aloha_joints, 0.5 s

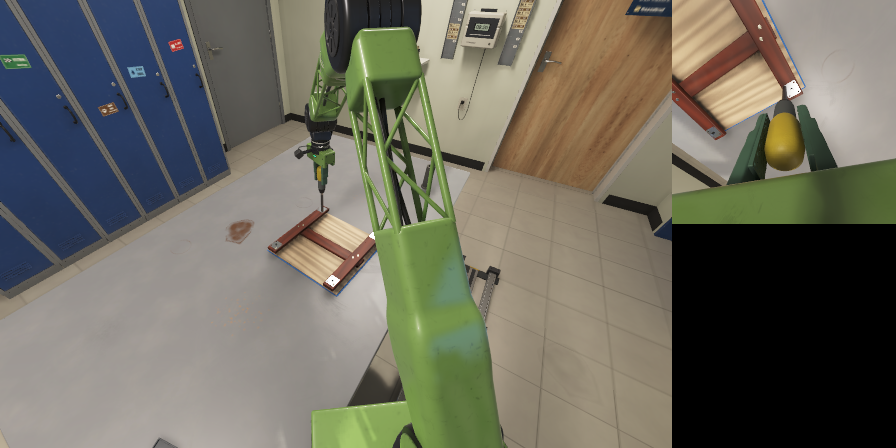R joints -11 40 92 2 49 -113, 894 168 182, -2 3 -100, 85 53 0, 34. Torso joints 580. Base. Head -5 42. Camera 23 187 748, 74 -7 -67, -9 -100 0
[-0.189, 0.702, 1.604, 0.042, 0.847, -1.970, 0.33, 0.580, 0.000, 0.000, 0.000, -0.089, 0.733]

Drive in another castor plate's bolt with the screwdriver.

[-0.189, 0.708, 1.604, 0.041, 0.845, -1.969, 0.21, 0.580, 0.000, 0.000, 0.000, -0.086, 0.734]
